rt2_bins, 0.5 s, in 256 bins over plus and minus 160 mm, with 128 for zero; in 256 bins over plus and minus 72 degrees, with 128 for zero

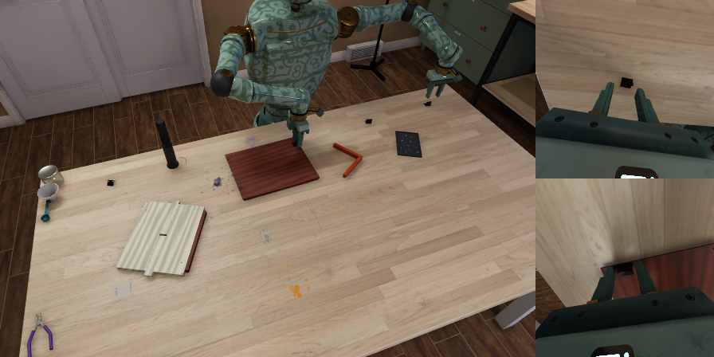R 443 -99 33, 0 1 -100, 100 2 0, 36. L 393 588 62, 0 0 -100, -12 -99 0, 38. Base. Camera 1460 -558 1030, -64 20 -74, 32 95 -1

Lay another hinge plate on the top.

0 129 128 156 128 128 128 171 128 128 128 128 128 128 167 128 128 128
